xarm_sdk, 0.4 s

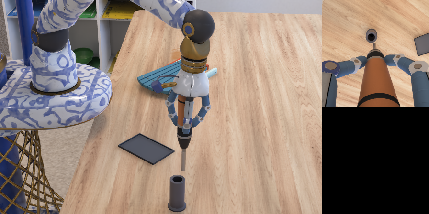R 483 -367 238, -8 -1 -100, 1 100 -1, 29, tips 0 -24 145, 22 12 146, -15 10 143. Base. Camera 501 -1493 903, -6 87 -48, 100 7 0
arm.set_servo_cartesian([483.1, -367.0, 238.5, -179.4, -4.3, 179.6])
arm.set_gripper_position(171)
arm.move_thumb(0.0, -23.7, 145.2)
arm.move_index(22.1, 12.1, 146.0)
arm.move_middle(-15.0, 9.7, 143.5)
base.move(0.0, 0.0, 0.0)

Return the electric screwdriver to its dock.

arm.set_servo_cartesian([477.9, -382.2, 238.8, -179.1, -4.4, 179.6])
arm.set_gripper_position(82)
arm.move_thumb(-1.0, -5.7, 136.3)
arm.move_index(-3.5, -5.2, 129.9)
arm.move_middle(5.4, -0.7, 130.6)
